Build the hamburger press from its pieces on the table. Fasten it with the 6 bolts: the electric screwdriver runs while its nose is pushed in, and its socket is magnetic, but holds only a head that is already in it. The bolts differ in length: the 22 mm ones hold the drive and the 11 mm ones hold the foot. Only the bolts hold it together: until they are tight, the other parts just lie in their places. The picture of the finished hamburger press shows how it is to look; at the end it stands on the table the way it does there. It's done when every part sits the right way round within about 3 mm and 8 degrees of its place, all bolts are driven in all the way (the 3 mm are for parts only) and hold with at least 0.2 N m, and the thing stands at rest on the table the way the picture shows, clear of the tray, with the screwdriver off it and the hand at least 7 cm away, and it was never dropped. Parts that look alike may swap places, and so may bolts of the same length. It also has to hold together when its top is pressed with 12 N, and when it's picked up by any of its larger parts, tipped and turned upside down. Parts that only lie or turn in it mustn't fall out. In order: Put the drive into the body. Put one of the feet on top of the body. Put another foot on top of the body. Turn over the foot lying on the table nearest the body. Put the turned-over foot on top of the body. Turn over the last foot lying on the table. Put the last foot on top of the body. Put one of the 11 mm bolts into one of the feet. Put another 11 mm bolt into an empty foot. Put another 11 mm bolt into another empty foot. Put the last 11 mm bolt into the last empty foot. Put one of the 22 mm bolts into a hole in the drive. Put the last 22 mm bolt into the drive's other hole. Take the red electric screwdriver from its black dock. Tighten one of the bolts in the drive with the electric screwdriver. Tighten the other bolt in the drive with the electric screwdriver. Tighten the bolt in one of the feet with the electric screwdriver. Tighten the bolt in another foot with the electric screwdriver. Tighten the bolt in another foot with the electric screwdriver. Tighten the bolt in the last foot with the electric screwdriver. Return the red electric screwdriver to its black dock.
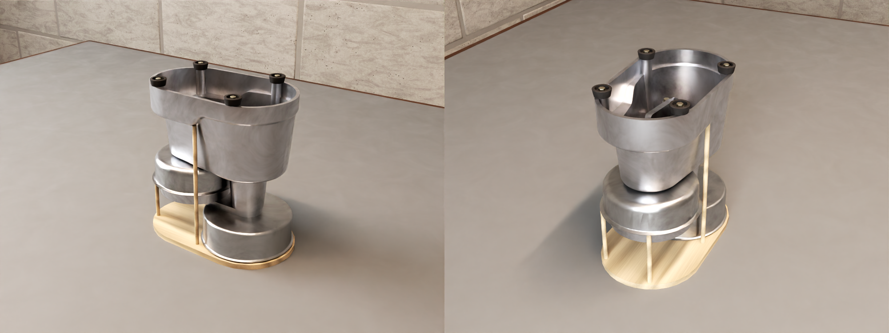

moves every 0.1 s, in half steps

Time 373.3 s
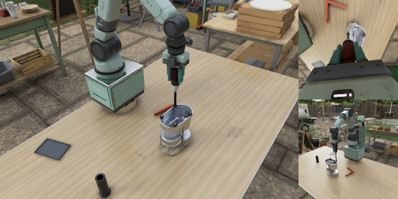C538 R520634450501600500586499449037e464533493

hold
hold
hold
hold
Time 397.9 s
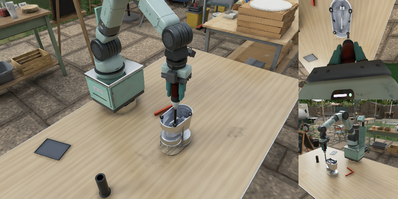C538 R517631418500600500586500449037e471541477

hold
R500502500
R500502500
hold
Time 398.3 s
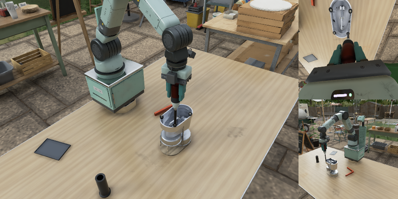C538 R517632418500600500586500449037e471541477

R500500500
R498500501
R498500501
R500500500
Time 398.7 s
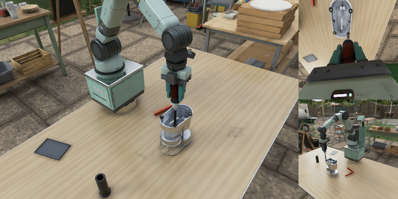C538 R517632418500600500586500449037e471541477

hold
hold
hold
hold
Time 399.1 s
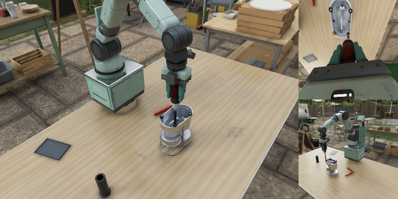C538 R517632418500600500586500449037e471541477

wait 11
R501500502
hold
R501502502
hold
R501504502
hold
R501506502
hold
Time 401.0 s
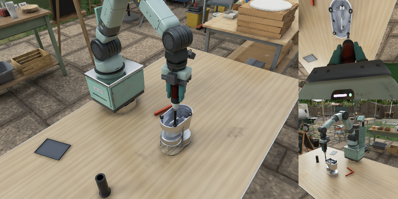C538 R517633418500600500586500448037e471541477

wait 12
R500502500
R500500500
R500498500
R501498502
R502498499
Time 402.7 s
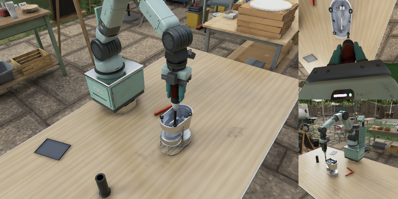C538 R517632418500600500586500449037e471541477

R504500498
R502500499
R500500504
R499500503
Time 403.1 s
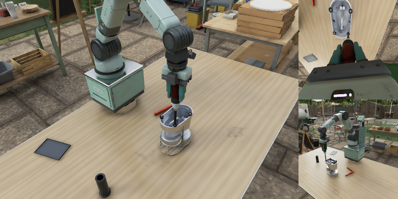C538 R517632418500600500586500449037e471541477

R499500498
hold
R503500501
R502500504
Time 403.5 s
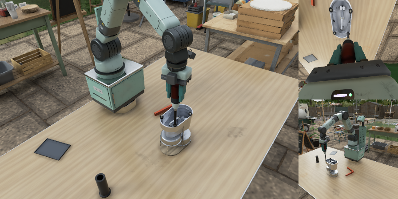C538 R517632418500600500586500449037e471541477

R497500503
hold
R500500500
hold
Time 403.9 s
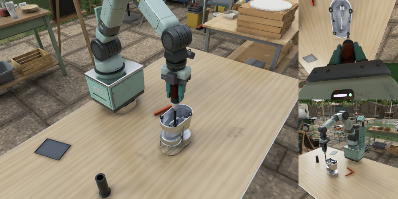C538 R517632418500600499586499449037e471540478

R500504500
R500506500
R500508500
R501508502
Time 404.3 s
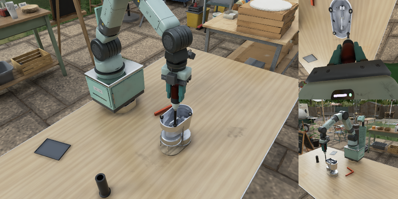C538 R517633418500600500586500449037e471541477

R501510502
hold
hold
hold
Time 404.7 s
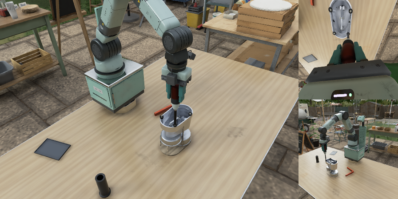C538 R517633418500600500586500449037e471541477

hold
hold
R499508503
hold
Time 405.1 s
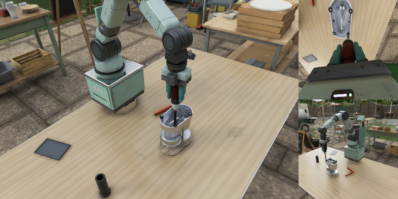C538 R517633418500600499586500449037e471541477

hold
hold
hold
R500508500
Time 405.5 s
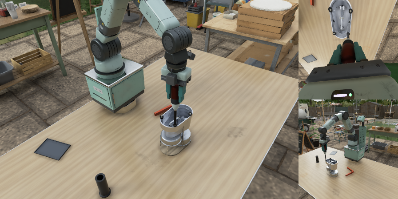C538 R517633418500600499586500449037e471541477

hold
hold
hold
hold
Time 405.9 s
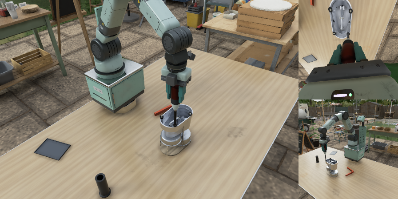C538 R517634418500600500586500449037e471541477

hold
R500508500
hold
hold
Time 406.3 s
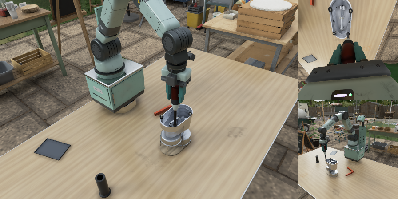C538 R517634418500600500586500449037e472541477

hold
hold
R499508503
hold
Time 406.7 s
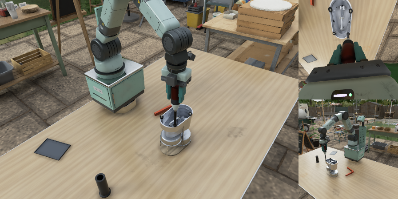C538 R517634418500600500586500449037e472541477

hold
hold
hold
R500508500
